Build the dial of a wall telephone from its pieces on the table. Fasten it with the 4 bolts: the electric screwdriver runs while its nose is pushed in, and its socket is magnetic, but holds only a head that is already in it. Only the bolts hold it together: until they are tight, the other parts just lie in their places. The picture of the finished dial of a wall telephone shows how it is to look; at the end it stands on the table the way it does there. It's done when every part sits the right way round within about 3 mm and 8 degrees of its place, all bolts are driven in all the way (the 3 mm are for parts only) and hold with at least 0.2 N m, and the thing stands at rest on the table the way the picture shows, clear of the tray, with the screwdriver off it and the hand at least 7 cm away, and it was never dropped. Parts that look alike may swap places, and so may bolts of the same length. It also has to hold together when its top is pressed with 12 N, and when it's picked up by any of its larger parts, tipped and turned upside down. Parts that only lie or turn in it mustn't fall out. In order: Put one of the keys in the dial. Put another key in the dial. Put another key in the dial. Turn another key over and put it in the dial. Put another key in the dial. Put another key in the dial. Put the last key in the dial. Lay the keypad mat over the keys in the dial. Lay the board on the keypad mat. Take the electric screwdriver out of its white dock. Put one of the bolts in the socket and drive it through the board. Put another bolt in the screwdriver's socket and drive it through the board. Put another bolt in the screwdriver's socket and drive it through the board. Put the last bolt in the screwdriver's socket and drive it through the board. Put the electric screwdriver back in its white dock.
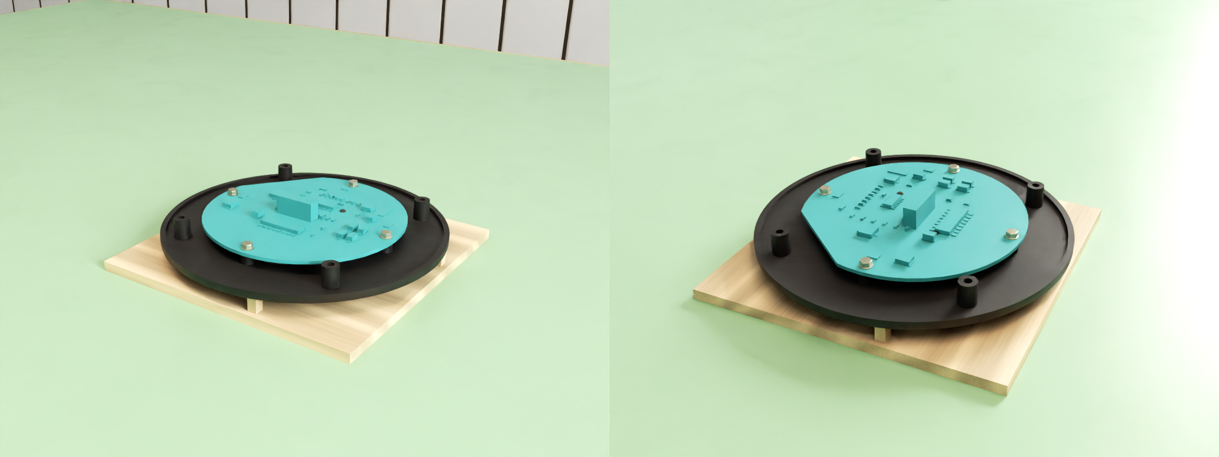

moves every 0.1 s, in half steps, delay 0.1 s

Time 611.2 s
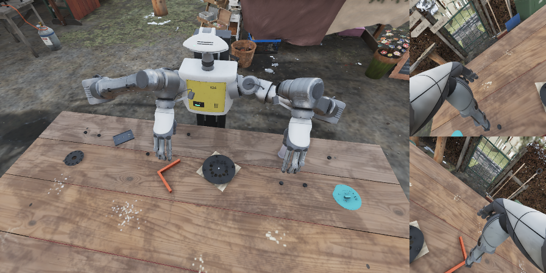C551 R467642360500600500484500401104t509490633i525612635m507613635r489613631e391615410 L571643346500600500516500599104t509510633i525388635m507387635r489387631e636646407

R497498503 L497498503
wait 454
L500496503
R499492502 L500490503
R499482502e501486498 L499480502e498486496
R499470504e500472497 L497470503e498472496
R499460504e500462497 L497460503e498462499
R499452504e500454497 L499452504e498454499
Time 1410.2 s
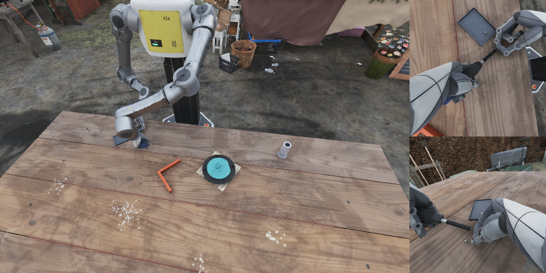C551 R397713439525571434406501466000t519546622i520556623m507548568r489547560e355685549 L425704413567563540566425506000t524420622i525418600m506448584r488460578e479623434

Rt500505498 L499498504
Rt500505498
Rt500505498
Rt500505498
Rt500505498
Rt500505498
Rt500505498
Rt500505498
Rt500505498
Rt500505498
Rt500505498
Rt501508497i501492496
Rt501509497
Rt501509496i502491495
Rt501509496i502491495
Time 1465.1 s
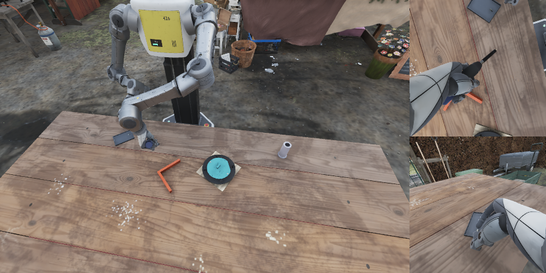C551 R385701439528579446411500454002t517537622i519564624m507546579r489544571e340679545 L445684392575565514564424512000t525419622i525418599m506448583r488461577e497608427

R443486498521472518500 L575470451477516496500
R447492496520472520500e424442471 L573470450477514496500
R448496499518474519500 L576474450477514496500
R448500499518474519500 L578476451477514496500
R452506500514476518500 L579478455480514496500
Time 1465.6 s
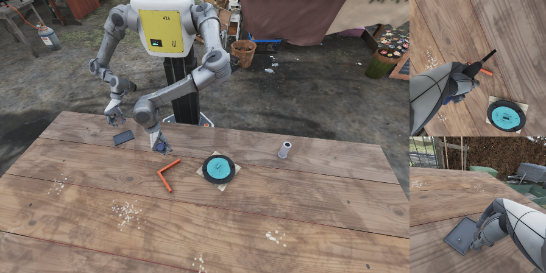C551 R370698439525592469426497433003t517536622i519565624m507547580r489544572e319664539 L465676377578562490563425520000t525419622i525418599m506448583r488461577e514600427

R462514501509484514500 L578480457480514496500
R476514500506490508500 L578482457480514496500
R490508502 L580486458481514497500e553488515
Re495494493 L580490458481514497500
R502498501 L578492460483512498500
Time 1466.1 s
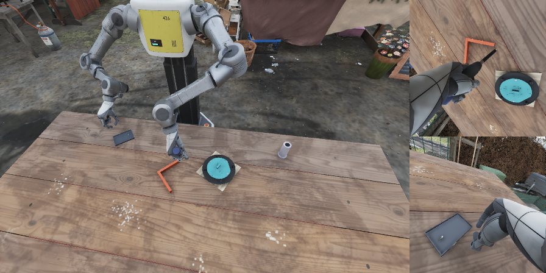C551 R361701439519596480436496423003t517536622i519565624m507547580r489544572e312655538 L485672364578555470562426526000t525419622i525418599m506448583r488461577e530596430

L580498458484510497500
L581496454486510498500e538498517
Re503502497 L581504454490508499500
L582508449492506501500e520508510
Re500510494 L572520454
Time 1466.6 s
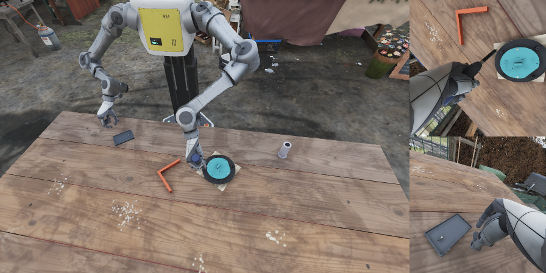C551 R361701439519596480436496423003t517536622i519565624m507547580r489544572e311654538 L504671352576548457562428530000t525419622i525418599m506448583r488461577e542596435

L551514463
L531522482e494516498
hold
hold
L499498504
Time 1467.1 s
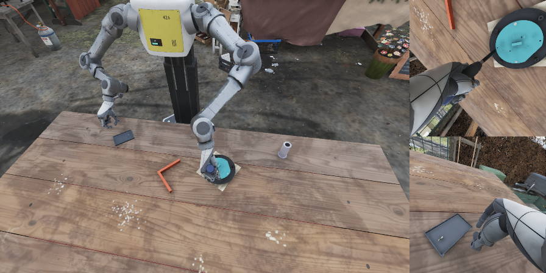C551 R361701439519596480436496423003t517536622i519565624m507547580r489544572e312655538 L518676342576547454563428530000t525419622i525418599m506448583r488461577e544599436

hold
hold
hold
hold
hold
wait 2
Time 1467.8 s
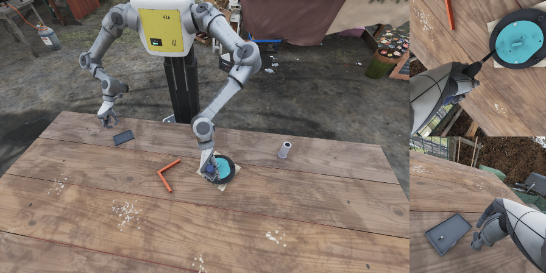C551 R361701439519596480436496423003t517536622i519565624m507547580r489544572e312655538 L518676342575547454563428530000t525419622i525418599m506448583r488461577e544599436

hold
hold
hold
hold
hold
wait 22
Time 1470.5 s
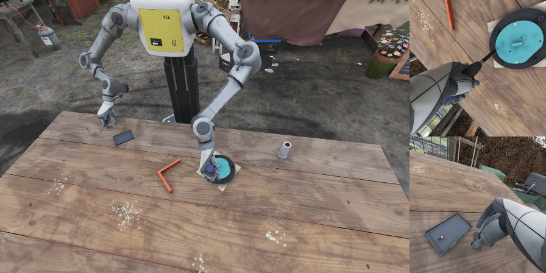C551 R361701439519596480436496423003t517536622i519565624m507547580r489544572e312655538 L518676342575547454563428530000t525419622i525418599m506448583r488461577e544599436

hold
hold
hold
hold
hold
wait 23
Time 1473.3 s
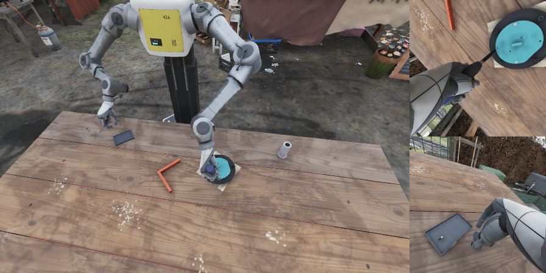C551 R361701439519596480436496423003t517536622i519565624m507547580r489544572e312655538 L518676342575547454563428530000t525419622i525418599m506448583r488461577e544599436

hold
hold
hold
hold
hold
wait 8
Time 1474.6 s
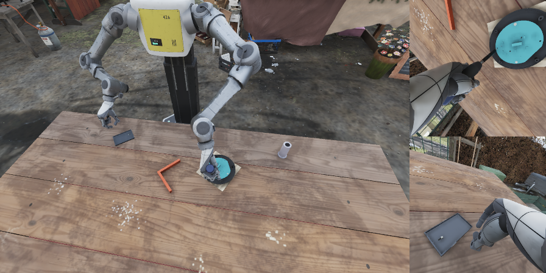C551 R361701439519596480436496423003t517536622i519565624m507547580r489544572e312655538 L518676342575547454563428530000t525419622i525418599m506448583r488461577e544599436

hold
hold
hold
hold
hold
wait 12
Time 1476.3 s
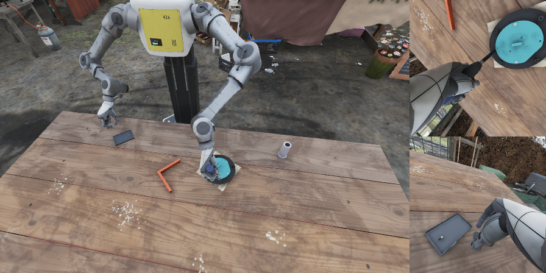C551 R361701439519596480436496423003t517536622i519565624m507547580r489544572e312655538 L518676342575547454563428530000t525419622i525418599m506448583r488461577e544599436

hold
L500498506
L501502508497500503500
L502506510
L502508507499500502500
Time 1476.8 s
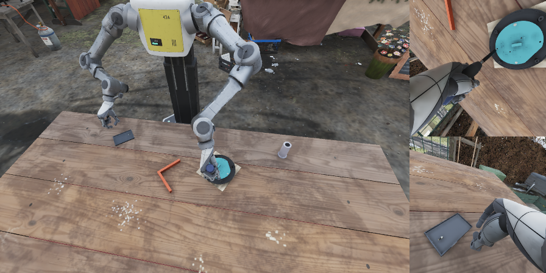C551 R361701439519596480436496423003t517536622i519565624m507547580r489544572e312655538 L518676343575547453563429531000t525419622i525418599m506448583r488461577e544599437

L500506503
L500504503
L500504503
L500504503
L500502503
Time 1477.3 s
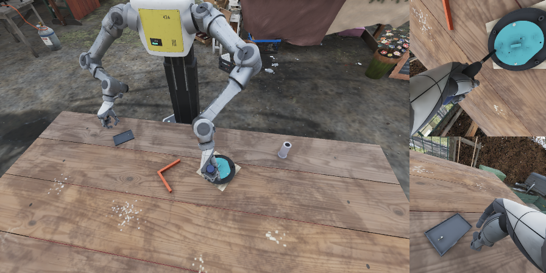C551 R361701439519596480436496423003t517536622i519565624m507547580r489544572e312655538 L519679343575546453563429532000t525419622i525418599m506448583r488461577e545601437

L500502500
L501502498
L500502497
L502498507492500501500
L504492522479500503500
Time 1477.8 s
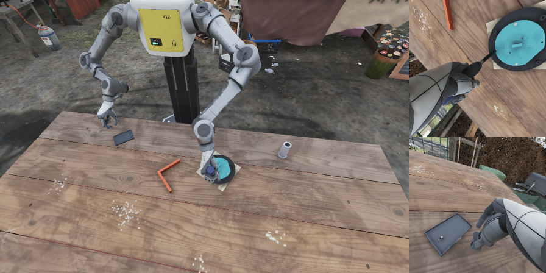C551 R361702439519596480436496423003t517536622i519565624m507547580r489544572e312655538 L518679343575547453564430531000t525419622i525418599m506448583r488461577e544602437

L507486538472500505500
L507488543468500503500
L506490542466500505500
L506492542466500505500
L505494534475500504500
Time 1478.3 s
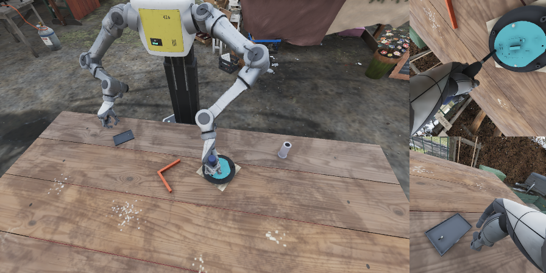C551 R361701439519596480436496423003t517536622i519565624m507547580r489544572e311655538 L520677350574538444566441547000t525419622i525418599m506448583r488461577e556605444

L503496521
hold
L497498503
hold
hold
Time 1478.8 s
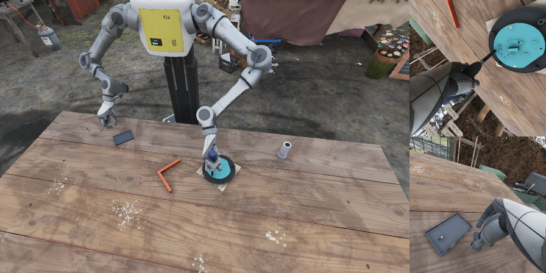C551 R361701439519596480436496423003t517536622i519565624m507547580r489544572e312655538 L520677355573532440567448553000t525419622i525418599m506448583r488461577e560608448

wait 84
L500498503
L500502503503500500500
L502504501
L502508501
L503510500
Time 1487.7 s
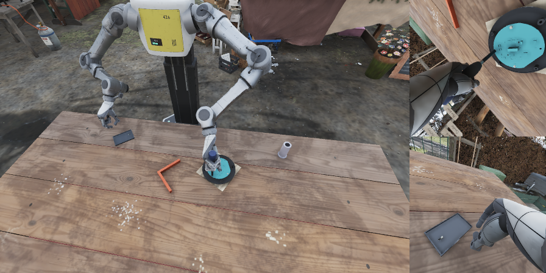C551 R361701439519596480436496423003t517536622i519565624m507547580r489544572e312655538 L520677354573532440566447553000t525419622i525418599m506448583r488461577e560608448

L504508501
Lr500499494
L505506504
L503508505
L502508504
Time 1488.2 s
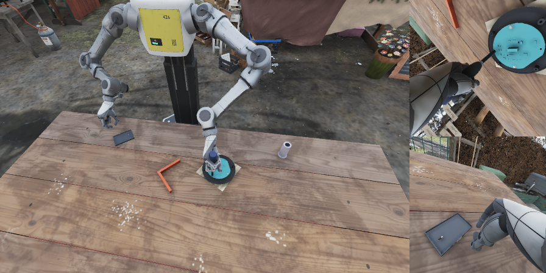C551 R361701439519596480436496423003t517536622i519565624m507547580r489544572e312655538 L521678354573533440567448553000t525419622i525418599m506448583r488461577e560609448

hold
L502506501
L502506501r500499494
L502506501
L504506501
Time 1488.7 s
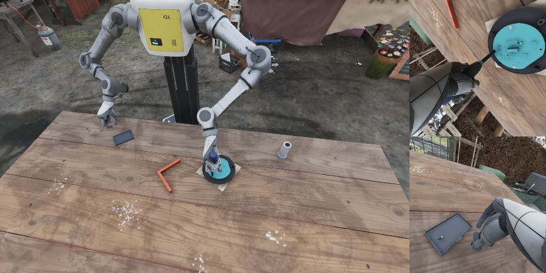C551 R361701439519596480436496423003t517536622i519565624m507547580r489544572e312655538 L520678354573534440567448552000t525419622i525418599m506449583r488461577e560609448

Le495500496
L505506504
L503506505
hold
L502506504
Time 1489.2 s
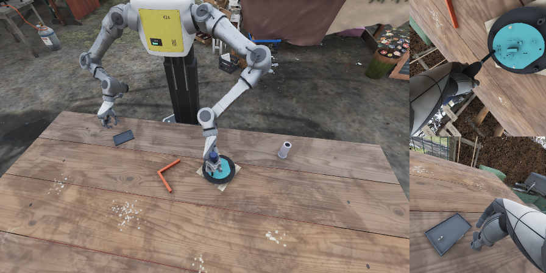C551 R361701439519596480436496423003t517536622i519565624m507547580r489544572e312655538 L521678354573534440567448552000t525419622i525418599m506449583r488462577e560608448

hold
hold
L502508504
hold
hold
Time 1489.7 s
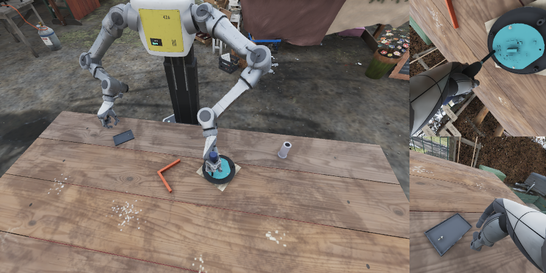C551 R361701439519596480436496423003t517536622i519565624m507547580r489544572e312655538 L521678354573534440567448552000t525419622i525418599m506449583r488462577e560609448

Lr500498493
hold
hold
L503506503
hold
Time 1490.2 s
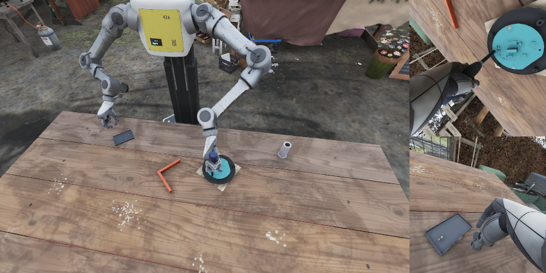C551 R361701439519596480436496423003t517536622i519565624m507547580r489544572e312655538 L521678354573534440567448552000t525419622i525418599m506449583r488462577e560609448

L502506501
hold
L503508503
hold
hold
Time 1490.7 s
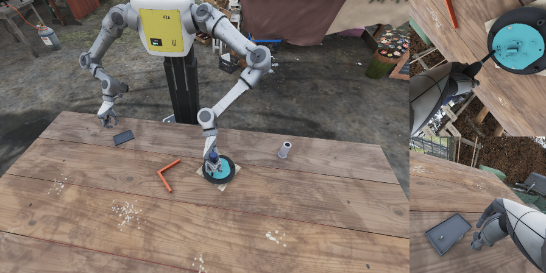C551 R361701439519596480436496423003t517536622i519565624m507547580r489544572e312655538 L521679354573534440567448552000t525419622i525418599m506449583r488462577e559609448

hold
Lm499501496r499498494
hold
hold
hold
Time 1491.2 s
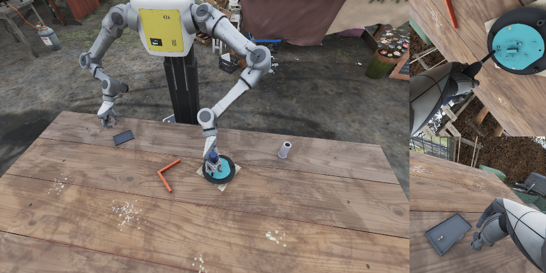C551 R361701439519596480436496423003t517536622i519565624m507547580r489544572e312655538 L521679354573534440567448552000t525419622i525418599m506449583r488462577e559609448

hold
hold
hold
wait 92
L501506498503500497500
L501502490511500499500
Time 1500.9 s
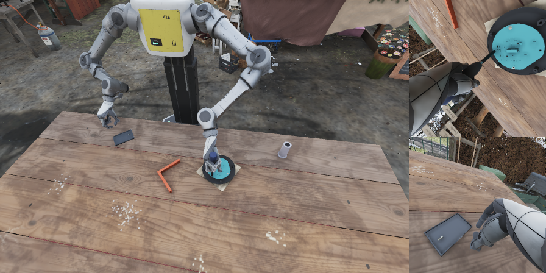C551 R361701439519596480436496423003t517536622i519565624m507547580r489544572e312655538 L521679354573534440567448552000t525419622i525418599m506449583r488462577e559609448

L500502479521500497500
L498506472528500493500i500505497
L494508468531500492500
L494510468532500494500
L495510469532500494500
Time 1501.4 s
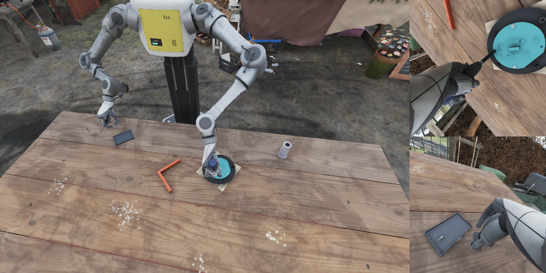C551 R361701439519596480436496423003t517536622i519565624m507547580r489544572e312655538 L520680347574544449566436540000t525419622i525418599m506449583r488462577e552604442

L494510473529500494500
L493504475527500494500
L494496479524502494500
L495484482518502497500e445490475
L496468480513500498500
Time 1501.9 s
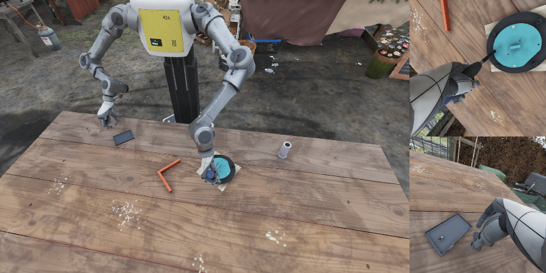C551 R361702439519596480436496423003t517536622i519565624m507547580r489544572e311655538 L518682340576552461563425522000t525419622i525418599m506449583r488462577e537602434

L496460480507500498500
L498462485
L499468489
hold
hold
